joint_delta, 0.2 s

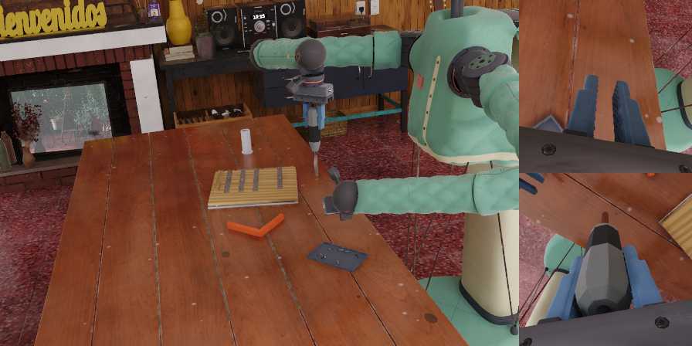R joints 92 18 -79 116 96 -100 54, 565 122 1092, 0 0 -100, 71 -71 0, 34. L joints 64 78 -85 123 -50 51 -77, 538 265 873, -14 -81 -56, -99 14 5, 16. Torso joints 643. Camera 999 1741 1659, -14 -91 -39, -98 19 -8

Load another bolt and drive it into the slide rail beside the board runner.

R486547497513487501464466 L544507465527257560698493 T508
